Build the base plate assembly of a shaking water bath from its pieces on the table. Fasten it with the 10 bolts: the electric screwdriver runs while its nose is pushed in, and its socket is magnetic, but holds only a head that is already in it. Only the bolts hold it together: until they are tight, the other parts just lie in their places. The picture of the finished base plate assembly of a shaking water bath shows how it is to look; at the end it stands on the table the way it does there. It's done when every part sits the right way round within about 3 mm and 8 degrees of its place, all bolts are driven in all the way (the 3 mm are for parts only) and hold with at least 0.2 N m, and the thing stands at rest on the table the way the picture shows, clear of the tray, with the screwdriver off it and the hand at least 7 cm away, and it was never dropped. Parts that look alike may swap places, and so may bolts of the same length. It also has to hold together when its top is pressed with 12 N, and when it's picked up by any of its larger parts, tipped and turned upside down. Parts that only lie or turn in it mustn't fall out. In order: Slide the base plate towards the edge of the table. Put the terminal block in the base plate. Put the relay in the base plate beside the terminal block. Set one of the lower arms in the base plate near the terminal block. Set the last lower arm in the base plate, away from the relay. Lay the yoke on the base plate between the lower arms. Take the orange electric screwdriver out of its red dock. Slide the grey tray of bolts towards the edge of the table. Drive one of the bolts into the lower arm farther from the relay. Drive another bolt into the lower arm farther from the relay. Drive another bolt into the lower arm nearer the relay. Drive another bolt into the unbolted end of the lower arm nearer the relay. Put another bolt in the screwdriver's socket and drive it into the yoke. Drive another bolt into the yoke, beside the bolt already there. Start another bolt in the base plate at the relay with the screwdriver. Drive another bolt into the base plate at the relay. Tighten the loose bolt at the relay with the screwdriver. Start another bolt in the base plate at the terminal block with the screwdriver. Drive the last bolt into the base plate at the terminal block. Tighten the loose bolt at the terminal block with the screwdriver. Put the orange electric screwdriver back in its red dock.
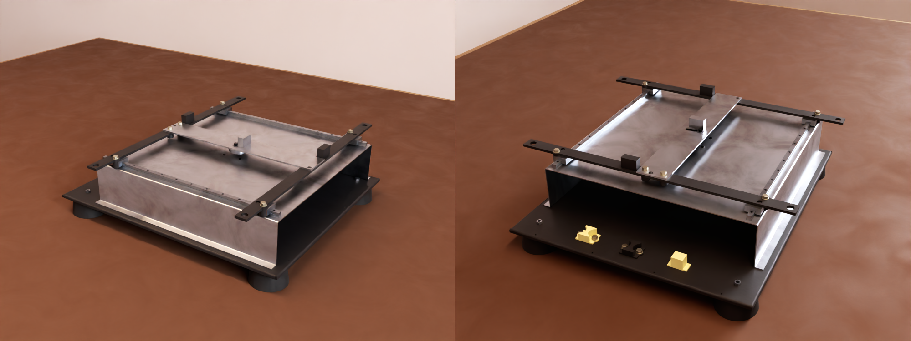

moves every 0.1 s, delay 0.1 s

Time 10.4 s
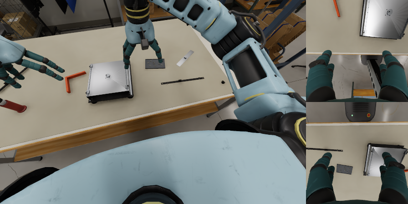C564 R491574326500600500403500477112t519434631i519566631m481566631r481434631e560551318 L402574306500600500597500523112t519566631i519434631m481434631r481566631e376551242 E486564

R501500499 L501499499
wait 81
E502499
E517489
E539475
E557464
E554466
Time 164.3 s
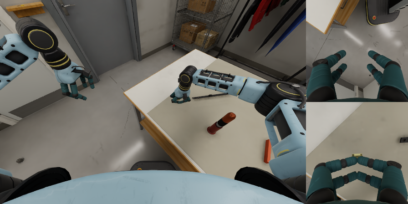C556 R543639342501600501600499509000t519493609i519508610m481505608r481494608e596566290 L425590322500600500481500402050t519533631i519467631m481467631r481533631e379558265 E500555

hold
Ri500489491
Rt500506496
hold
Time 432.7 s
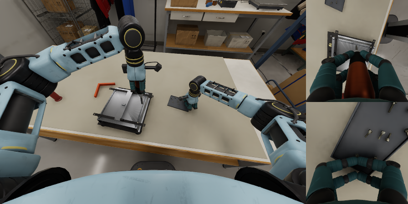C556 R563657345506600501478500597000t519495608i519506608m481506607r481494609e599580282 L485590325500600498499498400011t519514630i519486630m481496629r481505630e416552298 E500555

R500498499t500503498i500495496m500496498r500507495 Li512525487m503533471
R500498499i500494496 Li512525487m503533471
Rt500504497m500495497r500508494 Li512525487m503533471
R500499499i500493495m500494497 Li512525487m503533471
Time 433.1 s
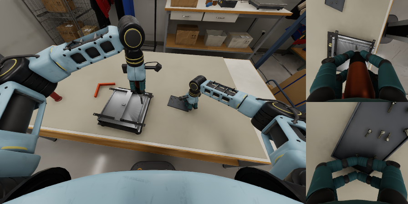C556 R563657345506600502478500597000t519495608i519505608m481506607r481495609e599580281 L485590325500600498499498400011t519514630i519486630m481496629r481505630e416552298 E500555

Rr500509493 Li511525487m503533471
Rt500505496i500492494m500493496 Li511525487m503533471
Rr500510492 Li511525487m503533471r501470478
Ri500491493m500492495r500510491 Li511525487m503533471
Rt500506496 Li511525487m503533471
Rt500506495i500490492m500491494r500511490 Li511525487m503533471r501470478
Rt500507495 Li511525487m503533471r501470478
R500497499t500507494i500489491m500491493r500512489 Li511525487m503533471r501470478
R500495499m500490493 Li511525487m503533471r501470478
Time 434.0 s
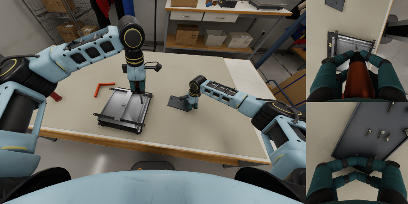C556 R563657345506600502478500597000t519496608i519505608m481505607r481495609e599580281 L485590325500600498499498400011t519514630i519486630m481496629r481505630e416552298 E500555

R500491499m500491494 Li511525487m503533471r501470478
R499488499t500506495i500490492m500492494r500511490 Li511525487m503533471r501470478
R499485499 Li511525487m503533471r501469478
R499485499i500491493m500492495r500511491 Li511525487m503533471r501469478
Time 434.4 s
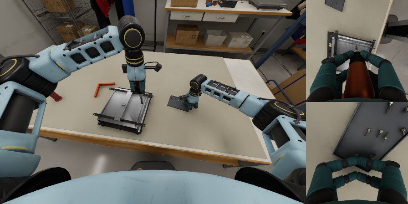C556 R564654345506600502478500597000t519496608i519505608m481505606r481495609e600579281 L485590325500600498499498400011t519514630i519486630m481496629r481505630e416552298 E500555

R500487499m500493495r500510491 Li511525487m503533471r501469478
R500491499 Li511525487m503533471r501469477
Li511525487m503533471r501469477
R499498499 Li511525487m503533471r501469477
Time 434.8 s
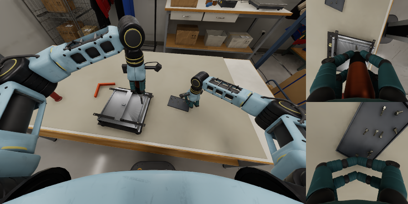C556 R564650345506600502478500597000t519496608i519505608m481505606r481495609e601578281 L485590325500600498499498400011t519514630i519486630m481496629r481505630e416552298 E500555

Li511525487m503534471r500471480
Li511525487m503534471
Li511525487m503534471
Li511525487m503534471
Li511525487m503534471
Li511525487m503534471
Li511525487m503534471
Li511525487m503534471
Rt500506496 Li511525487m503534471
Li511525487m503534471
Li511525487m503533471
Li511525487m503533471
Li511525487m503533471
Li511525487m503533471
Li511525487m503533470r500471479
Li511525487m503533471
Li511525487m503533471
Li511525487m503533471
Li511525487m503533471r500470479
Li511525487m503533471
Li511525487m503533471
Li511525487m503533471
Li511525487m503533471
Li511525487m503533471
Li511525487m503533471
Li511525488m503533471
Li511525488m503533471
Li511525487m503533470
Li511525487m503534471r500471480
Li511525487m503534471
R500497499 Li511525487m503534471
R499493499 Li511525487m503534471
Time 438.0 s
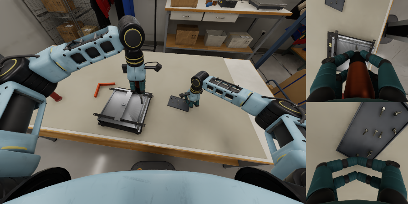C556 R563650345506600502478500597000t519496608i519505608m481505606r481495609e601578281 L485590325500600498499498400011t519514630i519486630m481496629r481505630e416552298 E500555

R498488498 Li511525487m503534471
R495484493500502501500 Li511525487m503534471
R491482486500504501500 Li511525487m503533471
R485482476500506501500 Li511525487m503533471
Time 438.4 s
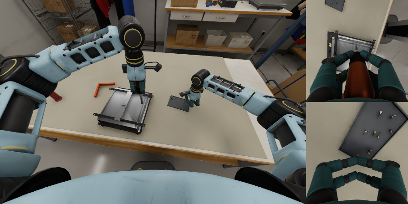C556 R563646344505600502479500598000t519496608i519505608m481505606r481495609e602577281 L485590324500600498499498400011t519514630i519486630m481496629r481505630e416552298 E500555

R479484466499508502500 Li511525487m503534471
R474488456499510503500e511498490 Li511525487m503533471
R471493451499511503500 Li511525487m503534471
R471495452499511505500 Li511525487m503533471
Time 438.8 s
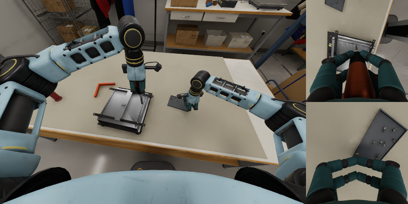C556 R555641332503600501489499599000t519496608i519505608m481505606r481495609e606576278 L485590325500600498499498400011t519514630i519486630m481496629r481505630e416552298 E500555

R474496459498510506500 Li511525487m503534471
R479496470498507509500 Li511525487m503533471
R482497480499505511500 Li511525487m503534471
R487497489499503514500 L501499499500500499500i511525487m503533471
